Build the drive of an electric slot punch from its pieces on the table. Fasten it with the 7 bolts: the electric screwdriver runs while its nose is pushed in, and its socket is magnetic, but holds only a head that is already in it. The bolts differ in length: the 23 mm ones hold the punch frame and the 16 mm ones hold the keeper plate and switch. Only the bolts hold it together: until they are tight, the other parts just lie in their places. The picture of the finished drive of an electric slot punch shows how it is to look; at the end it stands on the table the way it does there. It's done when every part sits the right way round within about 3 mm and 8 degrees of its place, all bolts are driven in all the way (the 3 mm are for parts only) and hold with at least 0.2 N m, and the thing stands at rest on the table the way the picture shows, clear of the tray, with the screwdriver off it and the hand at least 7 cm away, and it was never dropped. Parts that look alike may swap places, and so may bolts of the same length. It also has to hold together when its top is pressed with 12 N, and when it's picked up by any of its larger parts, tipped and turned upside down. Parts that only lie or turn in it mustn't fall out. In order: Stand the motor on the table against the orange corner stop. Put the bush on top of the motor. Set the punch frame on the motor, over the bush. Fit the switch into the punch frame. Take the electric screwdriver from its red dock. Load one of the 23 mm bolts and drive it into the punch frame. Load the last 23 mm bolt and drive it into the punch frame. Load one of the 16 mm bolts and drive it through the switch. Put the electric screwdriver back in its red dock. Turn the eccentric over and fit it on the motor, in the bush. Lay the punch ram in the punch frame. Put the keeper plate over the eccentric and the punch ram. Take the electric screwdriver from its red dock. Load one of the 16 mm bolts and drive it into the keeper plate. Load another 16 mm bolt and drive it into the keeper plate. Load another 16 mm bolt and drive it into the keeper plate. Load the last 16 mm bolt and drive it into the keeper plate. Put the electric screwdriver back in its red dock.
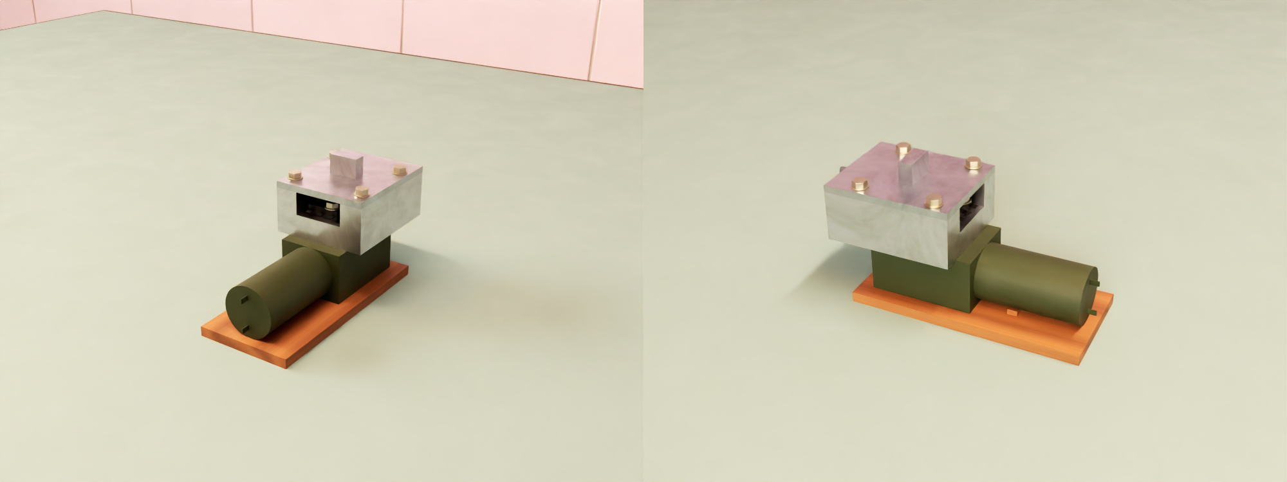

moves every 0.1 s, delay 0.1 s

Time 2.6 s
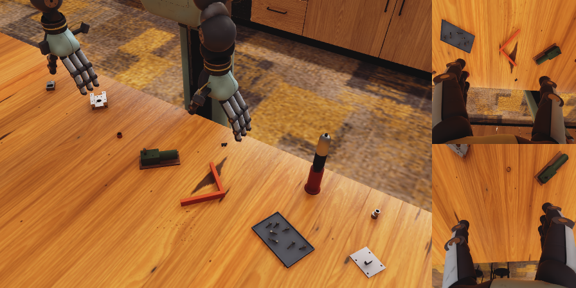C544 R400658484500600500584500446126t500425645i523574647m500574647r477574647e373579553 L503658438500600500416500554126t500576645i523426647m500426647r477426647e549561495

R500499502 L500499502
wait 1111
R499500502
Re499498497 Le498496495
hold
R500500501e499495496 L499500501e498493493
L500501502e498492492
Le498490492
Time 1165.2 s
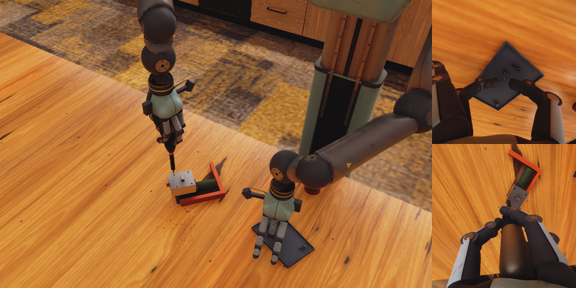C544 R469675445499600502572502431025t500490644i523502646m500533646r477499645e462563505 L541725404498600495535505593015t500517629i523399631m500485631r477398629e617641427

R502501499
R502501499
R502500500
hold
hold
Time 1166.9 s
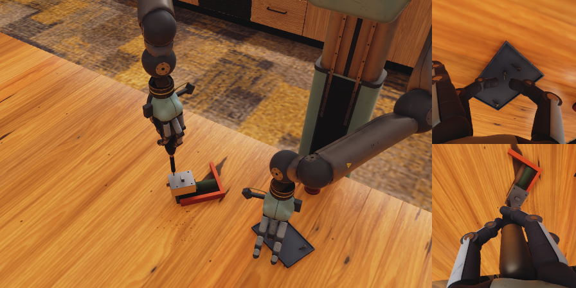C544 R469677444499600502572502431025t500490644i523502646m500533646r477499645e462564504 L541725404498600495535505593015t500517629i523399631m500485631r477398629e617641427

hold
R502498502
R501498502
hold
R500498500
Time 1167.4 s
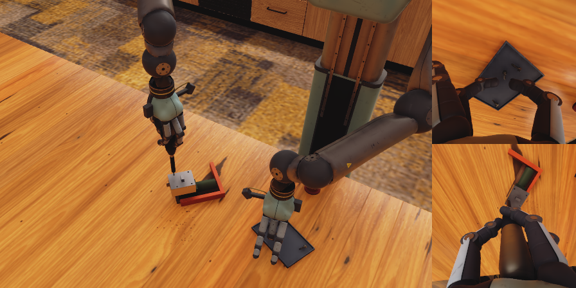C544 R469677444499600502572502431025t500490644i523502646m500533646r477499645e462564505 L541725404498600495535505593015t500517629i523399631m500485631r477398629e617641427

hold
R503499499501500501500
hold
R503498500
hold
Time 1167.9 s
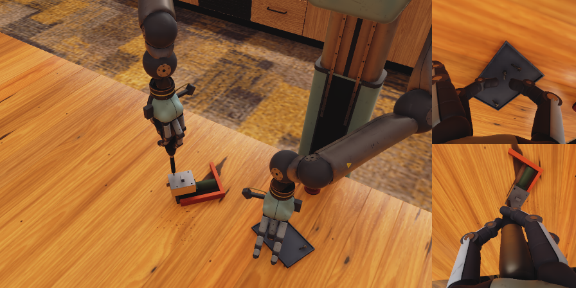C544 R470678444498600503572503431025t500490644i523502646m500533646r477499645e463564504 L541725404498600495535505593015t500517629i523399631m500485631r477398629e617641427

R502498502
R501499502
R501500501
R501502501
R502502501
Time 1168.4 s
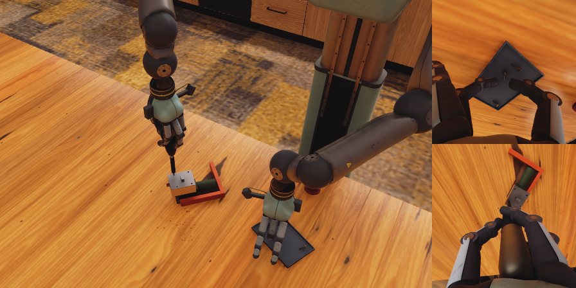C544 R469679444498600503572503431025t500490644i523502646m500533646r477499645e462565504 L541725404498600495535505593015t500517629i523399631m500485631r477398629e617641427

R502502501
R501502500
R501501500
R502498501
hold
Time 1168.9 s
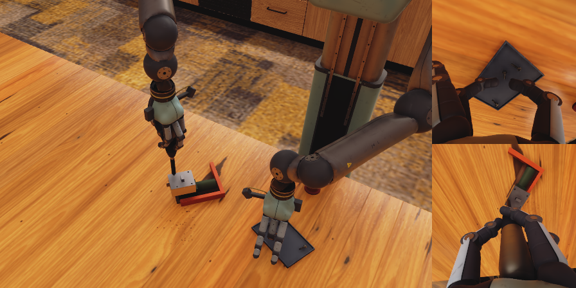C544 R470679444498600503572503431025t500490644i523502646m500533646r477499645e463565503 L541725404498600495535505593015t500517629i523399631m500485631r477398629e617641427

hold
R501498501
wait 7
R501499500
R501500500
R502502501
R502503501
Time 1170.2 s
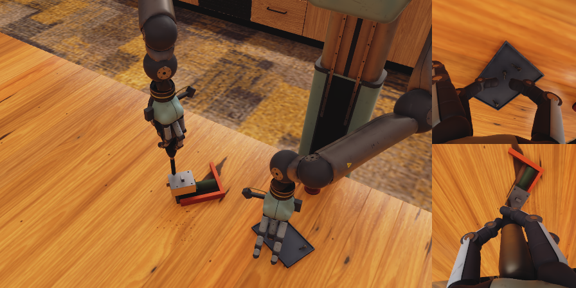C544 R470680444498600503572503431025t500490644i523502646m500533646r477499645e463566503 L541724404498600495535505593015t500517629i523399631m500485631r477398629e617641427

R501504501
R501504501
hold
hold
hold
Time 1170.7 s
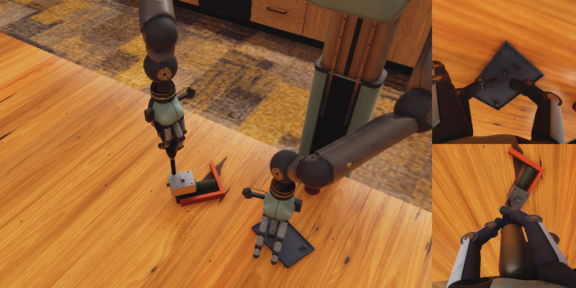C544 R470680444498600503572503431025t500490644i523502646m500533646r477499645e463566503 L541725404498600495535505593015t500517629i523399631m500485631r477398629e617641427

R501503502
hold
hold
R501503501
hold
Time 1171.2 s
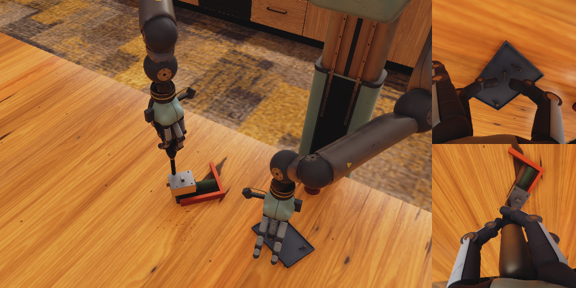C544 R469681444498600503572503431025t500490644i523502646m500533646r477499645e463566503 L541724404498600495535505593015t500517629i523399631m500485631r477398629e617641427

hold
hold
R501503501
hold
hold
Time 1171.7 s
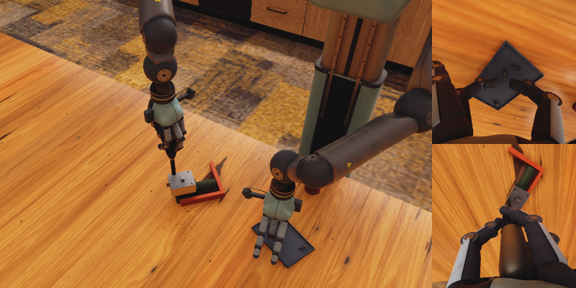C544 R469681444498600503572503431025t500490644i523502646m500533646r477499645e463566503 L541724404498600495535505593015t500517629i523399631m500485631r477398629e617641427

hold
R502503501
hold
hold
R501503502
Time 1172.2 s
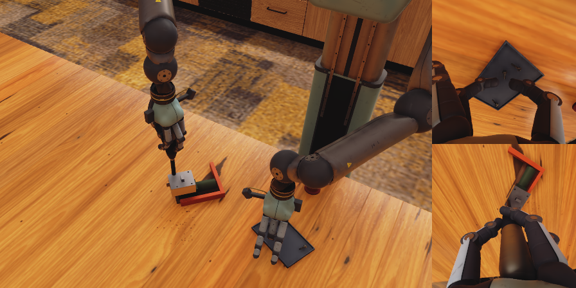C544 R470681444498600503572503431025t500490644i523502646m500533646r477499645e463567503 L541724404498600495535505593015t500517629i523399631m500485631r477398629e617641427

hold
hold
R501502501
hold
hold
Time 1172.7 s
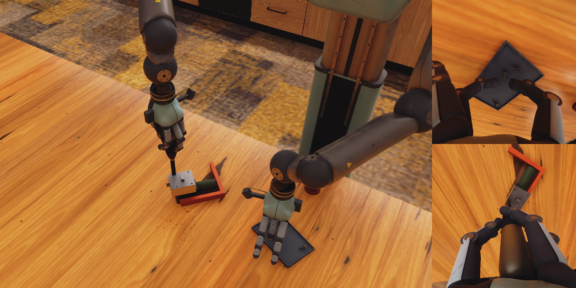C544 R469681444498600503572503431025t500490644i523502646m500533646r477499645e463567503 L541724404498600495535505593015t500517629i523399631m500485631r477398629e617641427

hold
hold
hold
R502503501
hold
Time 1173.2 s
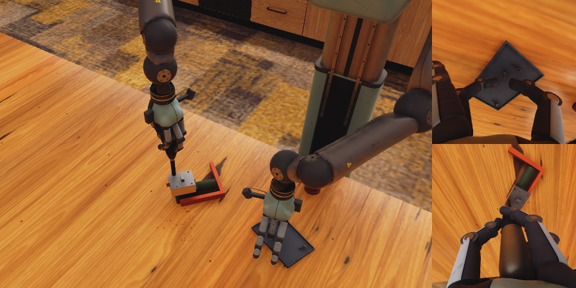C544 R470681444498600503572503431025t500490644i523502646m500533646r477499645e463567503 L541724404498600495535505593015t500517629i523399631m500485631r477398629e617641427

hold
hold
R501502501
hold
R501502502
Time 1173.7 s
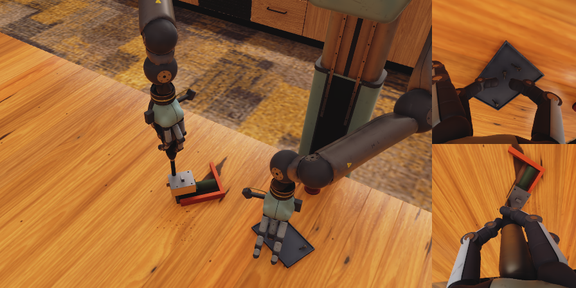C544 R469682444498600503572503431025t500490644i523502646m500533646r477499645e463567503 L541724404498600495535505593015t500517629i523399631m500485631r477398629e617641427

hold
R501502501i500502501
Ri500501500r500501500
Ri500502501
hold
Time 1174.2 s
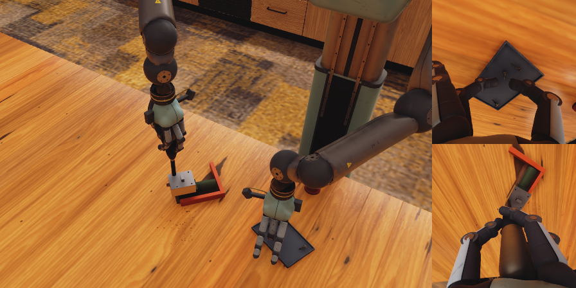C544 R469682444498600503573503432025t500491644i523502646m500534646r477499644e463567503 L541724404498600495535505593015t500517629i523399631m500485631r477398629e617641427

hold
Ri500499500
Rr500501501
R501502500
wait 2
R501502501
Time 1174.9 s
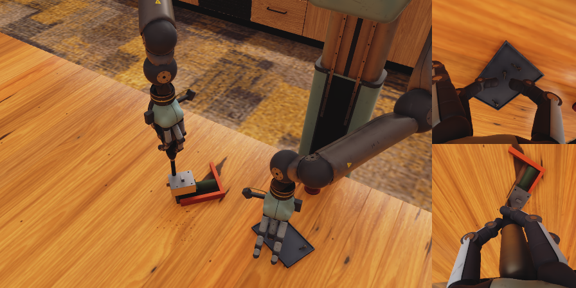C544 R469682444499600503573503431025t500491644i523502646m500534646r477499645e463567502 L541724404498600495535505593015t500517629i523399631m500485631r477398629e617641427

R501503501
hold
hold
hold
hold
R502503501
hold
R501502501
R501502501
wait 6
R501502501
R501485501i500499499
R501463502
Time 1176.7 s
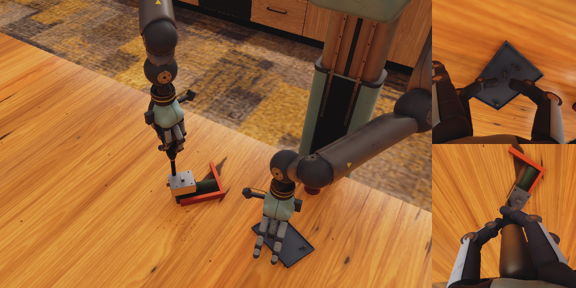C544 R470682444498600503572503431025t500491644i523502646m500534646r477499645e463566503 L541724404498600495535505593015t500517629i523399631m500485631r477398629e617641427

R501463502
R502480501
hold
hold
hold
